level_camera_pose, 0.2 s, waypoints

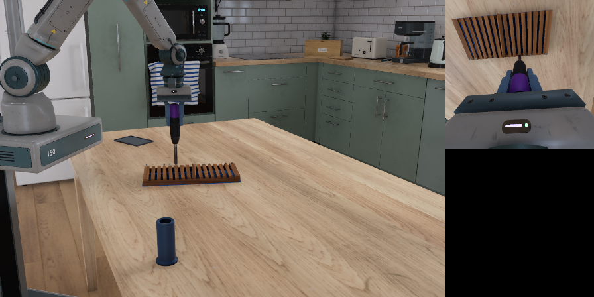R -161 336 1548, 0 100 1, -99 0 -13, 31. Base. Camera 513, 0 27 96, 100 0 0
R460584637500600501401500487031 B500500500

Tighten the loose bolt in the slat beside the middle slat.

R460585637499600501401499487022
